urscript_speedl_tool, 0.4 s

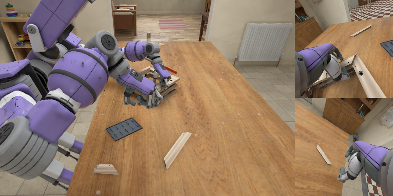R -13 365 490, 0 100 0, 99 0 -15, 26, tips 16 18 106, 16 75 107, 6 44 74, -10 40 66. L 69 548 909, -15 98 -16, -75 -1 66, 16, tips 17 -25 107, 18 -68 107, 6 -45 62, -10 -43 55. Base. Camera 638, 0 56 83, 100 -1 0

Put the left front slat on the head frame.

speedl(in_tool([0.000, 0.000, 0.000, 0.00, 0.00, 0.00]), a=5) # right
rq_move(185) # right
set_thumb([0.000, 0.000, 0.000]) # right
set_index([0.000, 0.000, 0.000]) # right
set_middle([0.000, 0.000, 0.000]) # right
set_ring([0.000, 0.000, 0.000]) # right
speedl(in_tool([0.000, 0.000, 0.000, 0.00, 0.00, 0.00]), a=5) # left
rq_move(210) # left
set_thumb([0.000, 0.020, 0.005]) # left
set_index([-0.004, -0.025, 0.009]) # left
set_middle([0.000, 0.000, 0.000]) # left
set_ring([0.000, 0.000, 0.000]) # left
set_base([0.000, 0.000, 0.000])
